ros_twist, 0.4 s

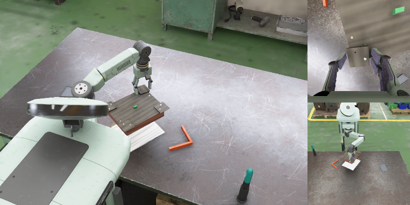R 811 59 207, -3 1 -100, -72 69 3, 67. Base. Camera -470 -560 1448, 67 29 -69, 39 -92 -1

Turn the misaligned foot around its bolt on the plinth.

twist: {linear: {x: 0.005, y: -0.001, z: 0.008}, angular: {x: 0.28, y: 0.18, z: 0.25}}
gripper: {position: 0.045}
cmd_vel: {linear: {x: 0.000, y: 0.000}, angular: {z: 0.000}}
